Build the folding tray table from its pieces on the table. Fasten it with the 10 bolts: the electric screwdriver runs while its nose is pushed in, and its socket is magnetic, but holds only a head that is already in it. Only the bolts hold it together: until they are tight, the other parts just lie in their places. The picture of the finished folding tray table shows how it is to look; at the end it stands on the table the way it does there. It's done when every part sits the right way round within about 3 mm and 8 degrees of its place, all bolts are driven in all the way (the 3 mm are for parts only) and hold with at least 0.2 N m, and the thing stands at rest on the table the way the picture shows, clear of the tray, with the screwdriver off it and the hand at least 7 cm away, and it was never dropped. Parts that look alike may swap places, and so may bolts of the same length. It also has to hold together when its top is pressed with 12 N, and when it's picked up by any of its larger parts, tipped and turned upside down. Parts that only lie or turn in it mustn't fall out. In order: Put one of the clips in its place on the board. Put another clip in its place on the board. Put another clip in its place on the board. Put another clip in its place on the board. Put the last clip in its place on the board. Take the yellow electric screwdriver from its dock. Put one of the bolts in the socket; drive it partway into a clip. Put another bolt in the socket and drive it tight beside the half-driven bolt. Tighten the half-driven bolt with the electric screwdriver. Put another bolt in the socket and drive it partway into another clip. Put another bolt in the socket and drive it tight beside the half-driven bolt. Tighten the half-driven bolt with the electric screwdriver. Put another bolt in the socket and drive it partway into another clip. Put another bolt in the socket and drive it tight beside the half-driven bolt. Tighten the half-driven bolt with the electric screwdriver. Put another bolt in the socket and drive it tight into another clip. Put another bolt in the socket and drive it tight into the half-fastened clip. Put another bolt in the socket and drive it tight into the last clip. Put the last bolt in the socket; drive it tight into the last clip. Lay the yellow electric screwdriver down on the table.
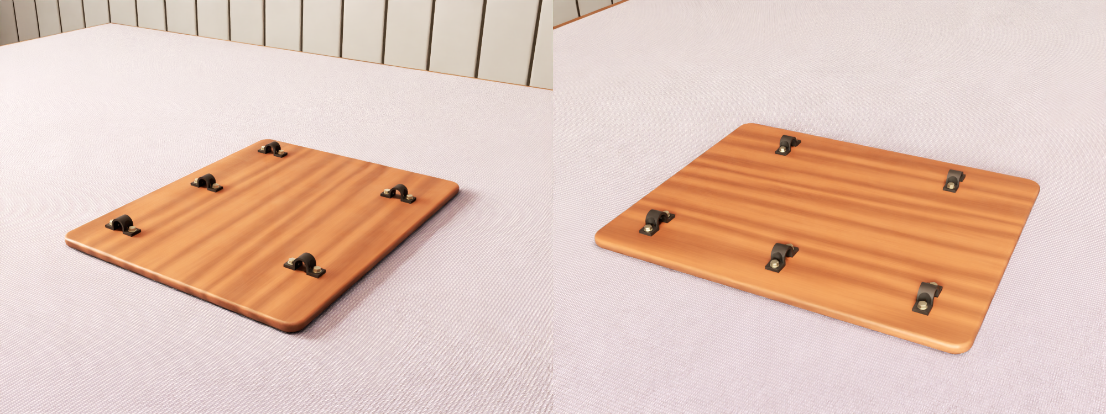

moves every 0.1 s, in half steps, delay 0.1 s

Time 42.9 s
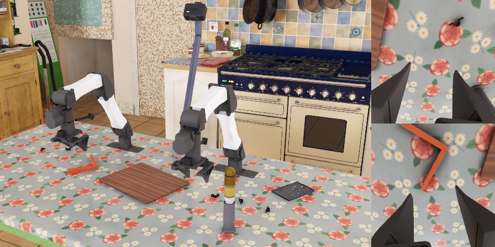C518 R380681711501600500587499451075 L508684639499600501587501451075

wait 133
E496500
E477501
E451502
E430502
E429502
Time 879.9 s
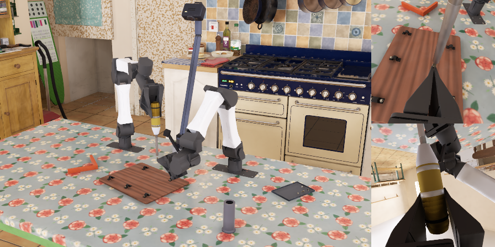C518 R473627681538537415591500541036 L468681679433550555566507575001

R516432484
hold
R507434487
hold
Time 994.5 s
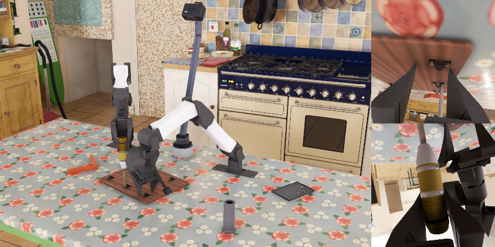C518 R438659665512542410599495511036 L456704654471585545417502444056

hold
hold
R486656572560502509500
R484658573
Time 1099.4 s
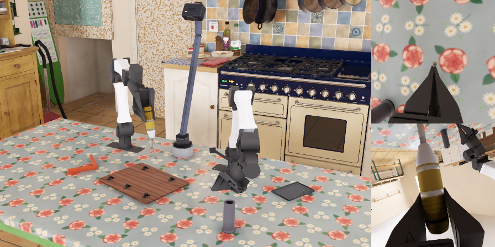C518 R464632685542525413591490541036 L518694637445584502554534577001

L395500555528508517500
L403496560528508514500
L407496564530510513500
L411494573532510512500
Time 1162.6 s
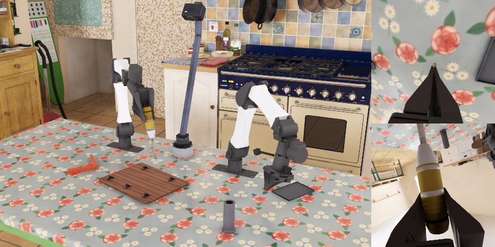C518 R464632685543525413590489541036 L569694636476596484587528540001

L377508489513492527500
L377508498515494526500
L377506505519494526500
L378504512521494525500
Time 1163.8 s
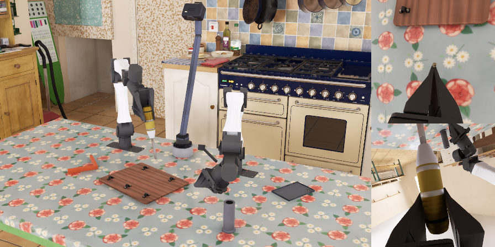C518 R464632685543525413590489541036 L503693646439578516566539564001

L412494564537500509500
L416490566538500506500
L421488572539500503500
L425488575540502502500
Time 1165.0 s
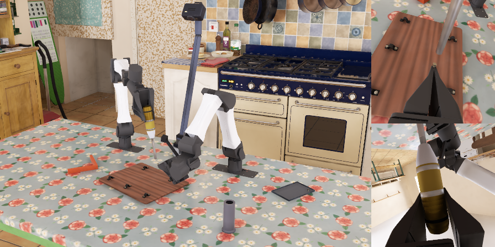C518 R464632685543525413590489541036 L468686679438555556567499575001

L490484510
L492486507
L494488506
hold
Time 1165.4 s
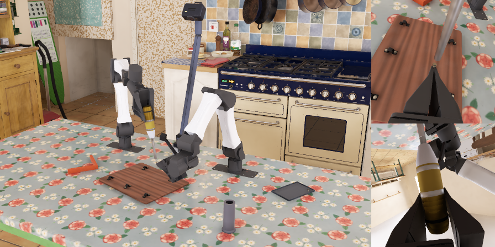C518 R464632685543525413590489541036 L467685679438555556567500575001

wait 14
L497492506497502504500
L497494506496504505500
L497496506496506505500
L497494504497504506500
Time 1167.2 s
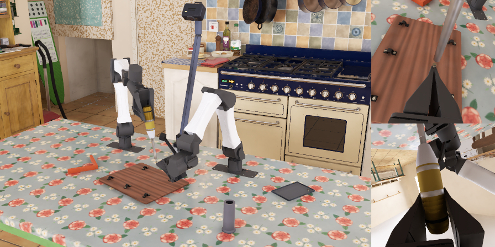C518 R464632685543525413590489541036 L467685680438555556567500574001

L496488500501502506500
L494484501504500507500
L494484501505500509500
L494484501506500506500
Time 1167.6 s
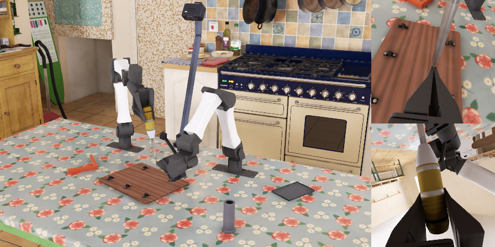C518 R464632685543525413590489541036 L466684680437553557568502573001

L495486503506500506500
L496488500
L497490502503500505500
hold
hold
hold
L497490502
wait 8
R507442492479500491500 L496484500504500507500
R507476496491498496500 L491466500506500515500
R503516501504500500500 L487446501508500523500
R502556508519498505500 L484422500513500532500
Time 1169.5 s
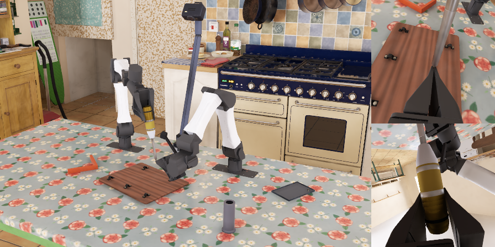C518 R464632685543526414590489542036 L466683680436551558568502574001

R498590513529498511500 L480404502514502538500
R498602517533498514500 L481398499515500540500
R496596514 L481404499
R497560506518500508500 L486428499512498530500
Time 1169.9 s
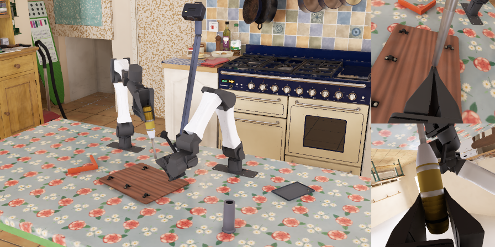C518 R464633685544526414590489542036 L466681681435549558568502573001

R497518499504500503500 L491452500508500518500
R500478496492500498500 L495474503504500511500
R501450493483500494500 L497490502501500506500
R502446495482500492500 L497492504502500503500
hold
R502448495
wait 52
L498490501502500503515
L498490501502500503509
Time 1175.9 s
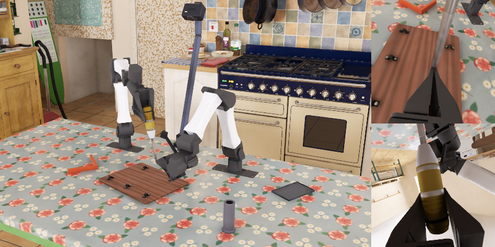C518 R464632685543525413590489542036 L466682680436550558568502574001

hold
L497490502
hold
hold
hold
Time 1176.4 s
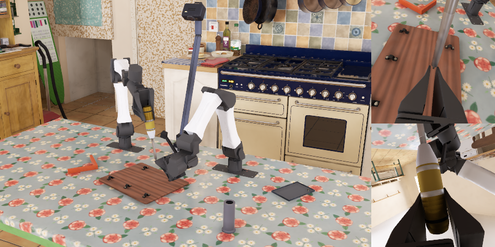C518 R464632685543525413590489542036 L466682680436550558568502574010

hold
hold
hold
hold
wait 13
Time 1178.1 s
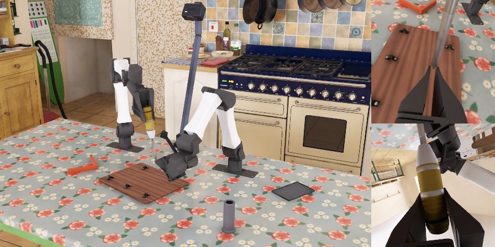C518 R464632685543525413590489541036 L466682680436550558568502574010

hold
hold
hold
hold
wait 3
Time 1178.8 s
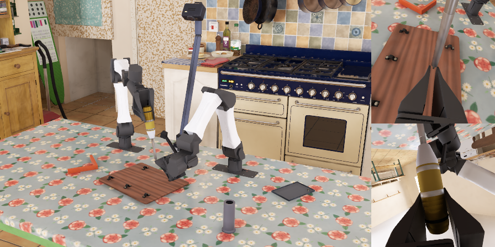C518 R464632685543525413590489541036 L466682680436550558568502574010

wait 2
R502440495480500493500 L501496497
R502428495477500492500 L507504492503500501500
R499418494476500490500 L514512488501502502500
R495412491474502490500 L519520478493506504500
R483410491472504491500 L514518480482516508504
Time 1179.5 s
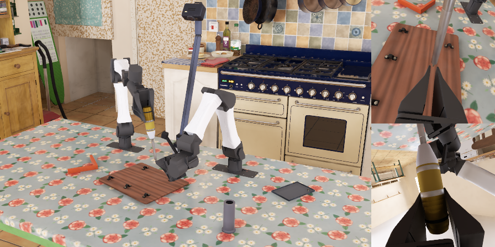C518 R463632685543526414590489541036 L467683679436550558568503573010

R462420489474512494500 L502514495469530518500
R439430489475518496500 L491512505459542525504
R421438487476522498500 L487514510454548528500
R412450486477526499500 L486516512450552530504
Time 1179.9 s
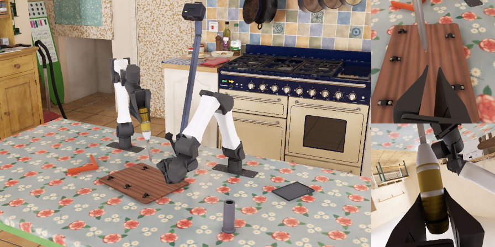C518 R457633684537528411593490536036 L468685678440554559578525558018

R411460488479526500500 L485518511453552531500
R413466492480526502500 L485522506453554531503
R410466496480526502500 L484522504453554531500
R409464498479528503500 L485522502456556532504
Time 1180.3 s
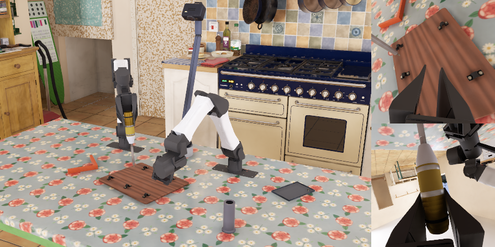C518 R439639682519532407598493518036 L465688679448561559580559509025

R408462499480528505500 L484520500458556531500
R414458498478524506500 L483518498458556531504
R425454497475522505500 L482512496458558531500
R442454496472518504500 L480508493459558533504
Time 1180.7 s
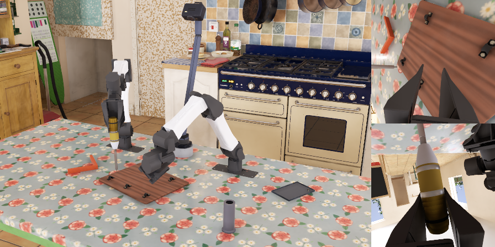C518 R424645684504536407600496503036 L462691679453567558562571468033

R464456493 L477506492460558532500
R480454488471506502500 L475506493462560531503
R489448485 L472508491462560531500
R496438484470502503500 L471510489464560530504
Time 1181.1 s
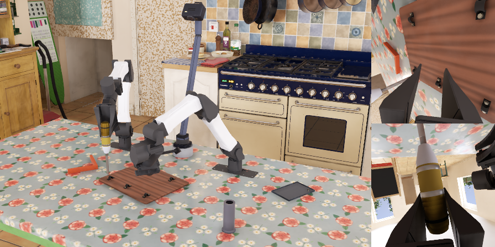C518 R416651686496538407600497495036 L457691677459572556524567430040

R496432484 L468510488462562531500
L464514488463562528504
L460516490465564527500
L457520492466564529504
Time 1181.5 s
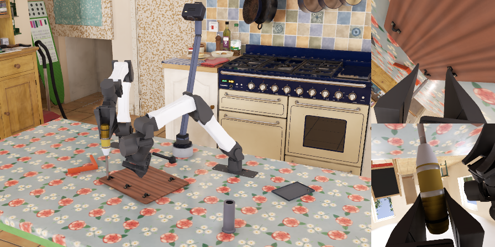C518 R416652686496537407600497495036 L449691674465578551472543414048

L455524493464566530500
L454528496466562529503
L448530497467560528500
L452536497474552524500
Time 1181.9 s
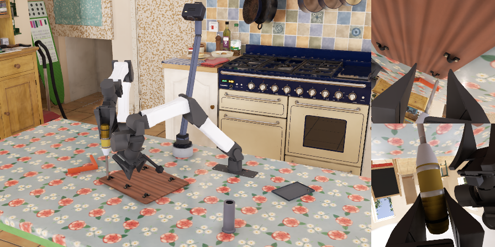C518 R416652686496537407600497495036 L442694673468582547435518426055

L466546501483536514500
L483550503490520506500
L493546504
L499538503
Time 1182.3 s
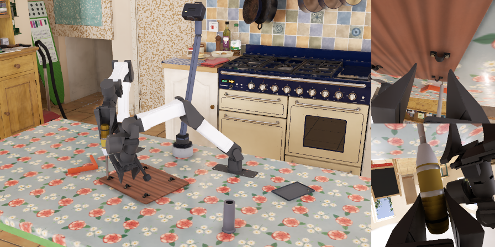C518 R416652686496537407600497495036 L435700673470584545417501444055

L501528502
hold
hold
hold
hold
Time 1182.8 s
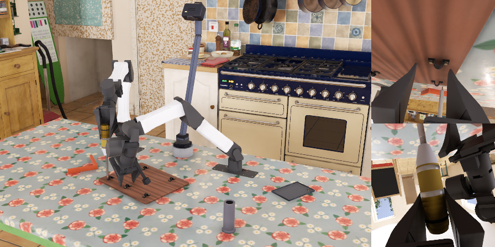C518 R416652686496537407600497495036 L435703674470584545417500444055

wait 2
L501516502
L502512499501500497500
L502514499
L501516502
L501518502
L502522503502500495500
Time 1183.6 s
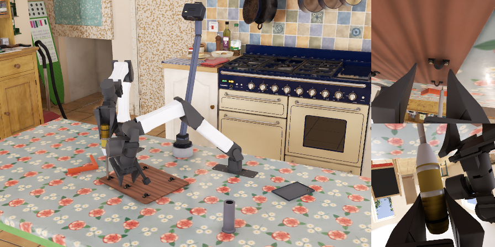C518 R416652686496537407600497495036 L435703673470584545417501444055

L509532500502500492500
L513538499501500490500
L517544502502500487500
R496426484 L522556499502500483500
L524558502502500483500
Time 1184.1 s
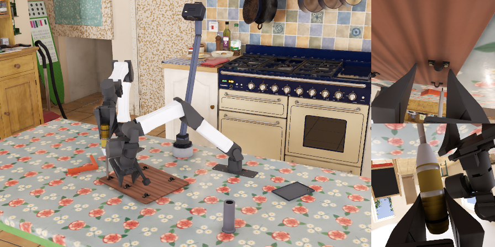C518 R416652686496537407600497495036 L436704673471584545417501444055

hold
hold
hold
hold
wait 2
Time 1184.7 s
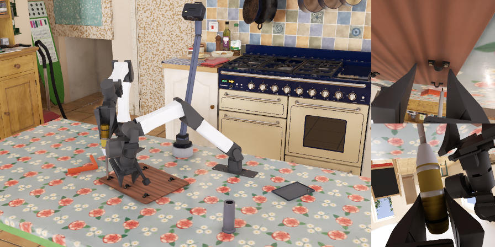C518 R416652686496537407600497495036 L435704673471584545417501444055

hold
hold
hold
hold
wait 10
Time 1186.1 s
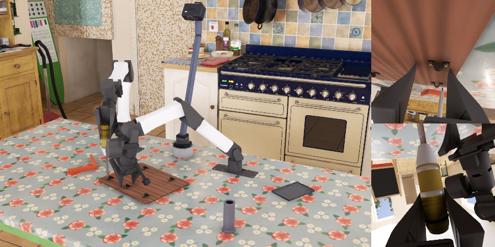C518 R416652686496537407600497495036 L435704673471584545417501444055

hold
hold
hold
hold
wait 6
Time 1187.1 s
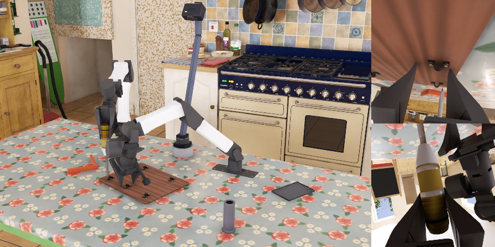C518 R416652686496537407600497495036 L435704673471584545417501444055

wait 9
R497428483471502502500
R498430485473502501500
R498432485474502499500
R500436484476502498500
hold
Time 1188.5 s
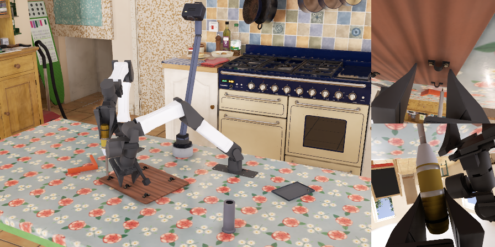C518 R416652686496537407600497494036 L435704673471584545417501444055

R498436485477500499500
hold
hold
hold
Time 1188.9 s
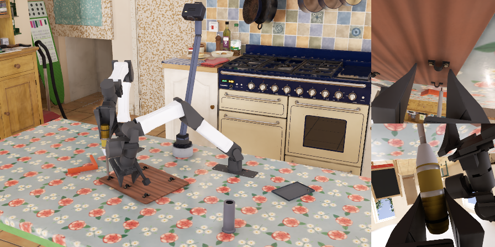C518 R416653686496538407600496494036 L435704673471584545417501444055

hold
hold
hold
hold
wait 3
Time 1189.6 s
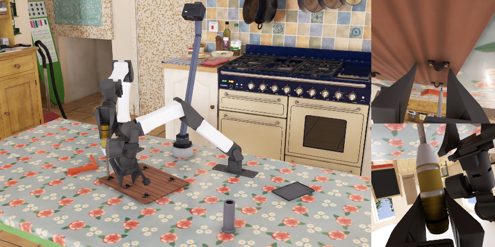C518 R416653686496538407600496494036 L435704673471584545417501444055

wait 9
R500436484
R500438484
R498442485
R500444484
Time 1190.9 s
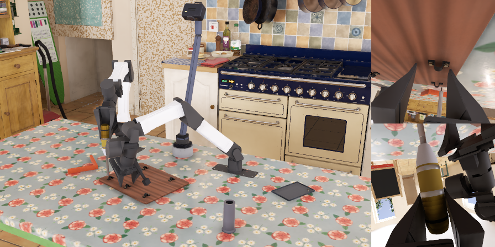C518 R416653686496538407600496494036 L435704673471584545417501444055

R499446482478500501500
R497444479
R501446474
R499450473479500500500
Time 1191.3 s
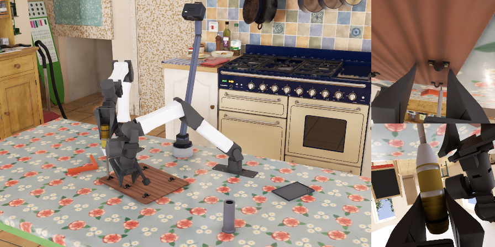C518 R416653686496538408600496494036 L435704673471584545417501444055

R496454472
R499450473479500500500
R499448473
R500448475479500500500
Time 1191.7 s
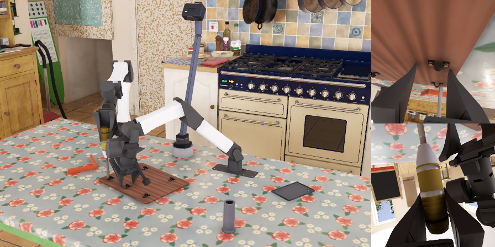C518 R416656685496540409600496494036 L435704673471584545417501444055

R501446474
R500444475478500501500
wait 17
R498442476
R500432479475500500500
R502420483470500501500
R498418485470500503500
hold
hold
hold
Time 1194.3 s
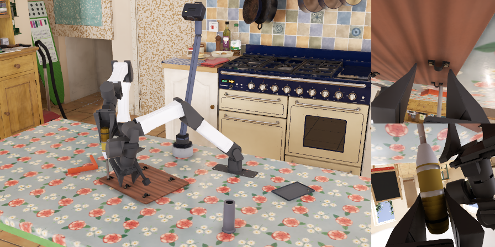C518 R416656685496541409600497494036 L435704673471584545417501444055

R499426482471500502500
R498434480473500501500
R498438480476500502500
R502440478
R498444476478500501500
R498446476
R500448475
R499450473480500502500
R500452475
hold
R498452476
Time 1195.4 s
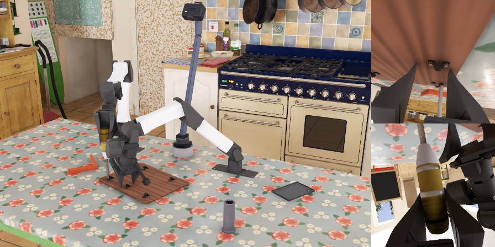C518 R416656684496541409600497494036 L435704673471584545417501444055

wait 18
R498444480478500501500
R500426484473500501500
R502418487471500502500
R499422489
R499426489473500501500
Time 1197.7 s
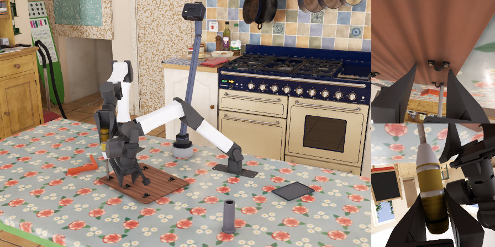C518 R416656684496541409600497495036 L435704673471584545417501444055

hold
R502430487
R500434484
R498438480476500502500
R501440481
R500442479478500501500
R500446479
R499450478479500500500
R499452478480500502500
R502452476
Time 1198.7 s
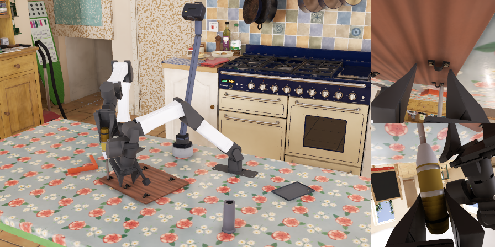C518 R416656684496541409600497494036 L435704673471584545417501444055

R499452478
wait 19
R501440481476500502500
R499424487471500502500
R499422489
R501428493
R502432492474498503500
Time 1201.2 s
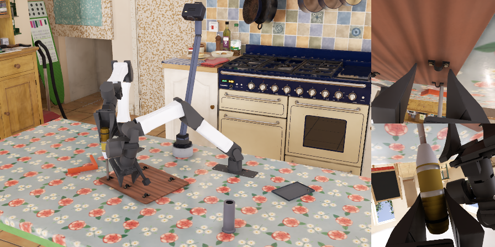C518 R416656684496540408600497494036 L435704673471584545417501444055

hold
R502436483476500502500
R502440478
R501442477478500501500
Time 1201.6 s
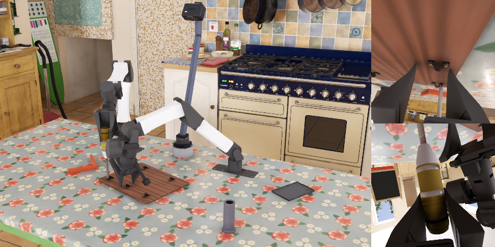C518 R416656685496540408600497495036 L435704673471584545417501444055

R501446477
R501448477479500500500
R502450476
R501452474479500500500
R500450475479500500500
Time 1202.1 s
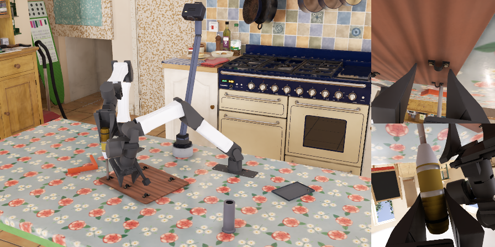C518 R417656685496541409600497495036 L435704673471584545417501444055

hold
R502450476
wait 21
R501462481485500502500
R502482492494500501500
R503512505504500500500
R504548519518500499500
R504582535532500500500
R504612553546500499500
R506632563554500497500
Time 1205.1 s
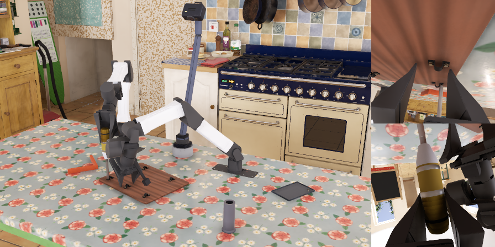C518 R417657685496542409600497495036 L435704673471584545417501444055

R504642571558500497500
R503644574559500499500
R505644573
R502642572
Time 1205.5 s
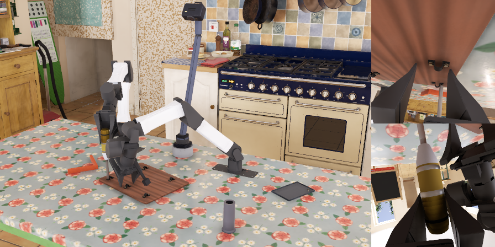C518 R417659685497542409600497495036 L435704673471584545417501444055

hold
R502642572
hold
hold
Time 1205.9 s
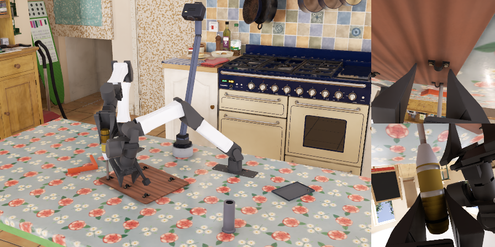C518 R417659685497542409600497495036 L435704673471584545417501444055

R504642571
hold
hold
hold
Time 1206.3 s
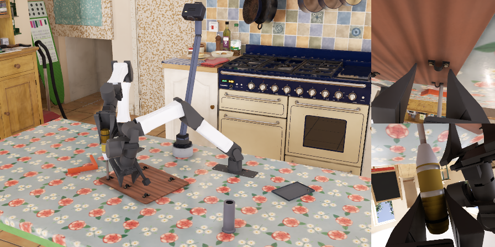C518 R417659685497542409600497495036 L435704673471584545417501444055

hold
R504642571
hold
R502642572
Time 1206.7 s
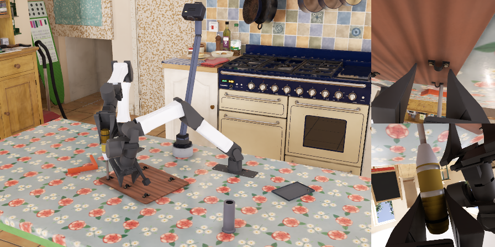C518 R417659685497542409600497495036 L435704673471584545417501444055

hold
R504642571
hold
R501642571
